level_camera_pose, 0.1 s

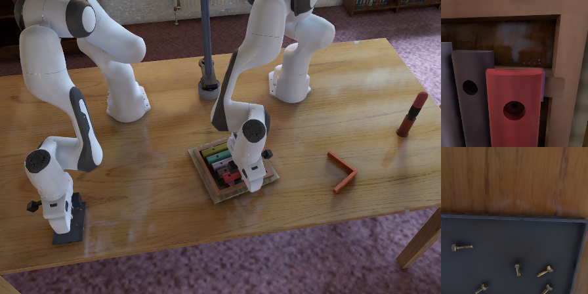R -499 1091 629, 0 100 0, -19 0 98, 12. L 74 1077 787, -9 98 19, 40 21 -89, 31. Camera 1137, 0 77 64, 100 0 0
R375773407500600500481500598012 L518769447491598519540521411031

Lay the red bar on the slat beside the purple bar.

L518770447491598519540521411026
